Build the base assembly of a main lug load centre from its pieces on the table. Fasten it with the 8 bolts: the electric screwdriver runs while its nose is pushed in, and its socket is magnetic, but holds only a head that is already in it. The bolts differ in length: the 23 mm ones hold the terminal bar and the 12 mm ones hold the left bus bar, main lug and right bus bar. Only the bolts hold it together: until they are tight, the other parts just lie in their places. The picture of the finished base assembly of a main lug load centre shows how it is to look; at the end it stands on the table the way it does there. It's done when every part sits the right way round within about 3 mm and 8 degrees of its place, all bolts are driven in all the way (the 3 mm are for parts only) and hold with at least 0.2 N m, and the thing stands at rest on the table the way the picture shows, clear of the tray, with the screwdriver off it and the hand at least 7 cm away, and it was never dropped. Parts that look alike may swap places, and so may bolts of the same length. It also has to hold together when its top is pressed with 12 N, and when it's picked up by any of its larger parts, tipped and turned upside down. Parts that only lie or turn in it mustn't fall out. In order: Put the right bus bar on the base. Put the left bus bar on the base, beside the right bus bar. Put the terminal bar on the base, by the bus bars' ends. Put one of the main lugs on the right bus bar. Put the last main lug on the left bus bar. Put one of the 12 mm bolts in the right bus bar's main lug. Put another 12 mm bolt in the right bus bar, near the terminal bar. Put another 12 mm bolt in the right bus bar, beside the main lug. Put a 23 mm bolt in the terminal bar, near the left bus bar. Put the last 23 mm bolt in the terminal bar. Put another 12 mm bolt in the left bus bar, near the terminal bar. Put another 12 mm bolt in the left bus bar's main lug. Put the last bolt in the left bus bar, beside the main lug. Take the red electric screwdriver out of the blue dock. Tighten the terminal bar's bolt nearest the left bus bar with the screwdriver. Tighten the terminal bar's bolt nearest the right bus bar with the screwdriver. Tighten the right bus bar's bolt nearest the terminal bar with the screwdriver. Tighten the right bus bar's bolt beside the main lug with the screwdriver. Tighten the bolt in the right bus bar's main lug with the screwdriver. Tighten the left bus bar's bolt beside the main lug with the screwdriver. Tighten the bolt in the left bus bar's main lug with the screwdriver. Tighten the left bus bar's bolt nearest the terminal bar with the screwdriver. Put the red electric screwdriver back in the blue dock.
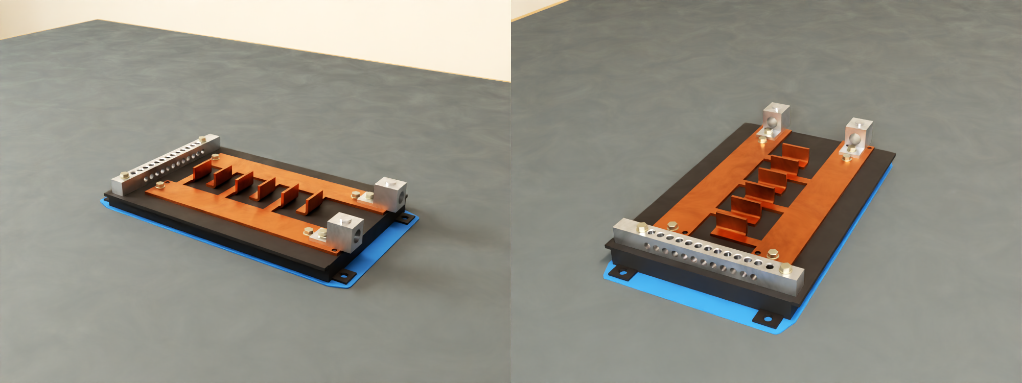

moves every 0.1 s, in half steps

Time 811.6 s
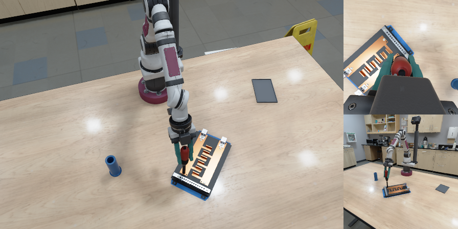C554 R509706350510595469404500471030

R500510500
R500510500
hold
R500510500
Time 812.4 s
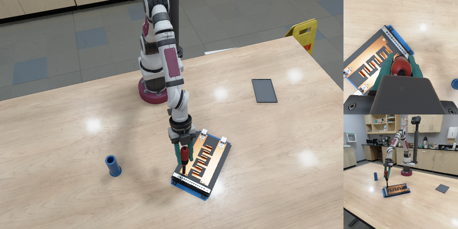C554 R509707350510595469404500471030

hold
hold
R500510500
hold
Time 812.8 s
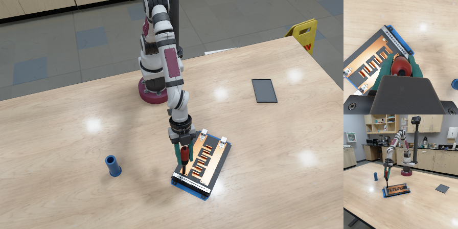C554 R509707350510595469404500471030

hold
hold
hold
R500508498
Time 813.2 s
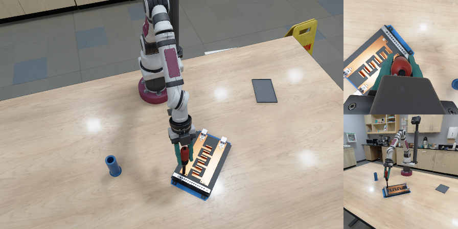C554 R509707350510595469404500471030

hold
R500510500
hold
R500508500
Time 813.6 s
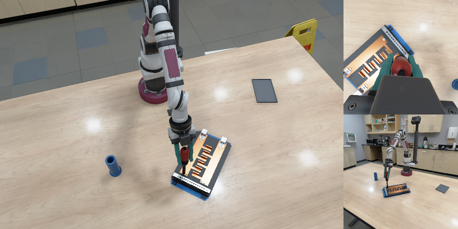C554 R509708350510595469404500471030

hold
hold
hold
hold
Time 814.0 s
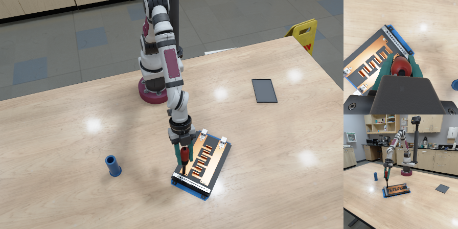C554 R509708350510595469404500470030

hold
hold
hold
hold
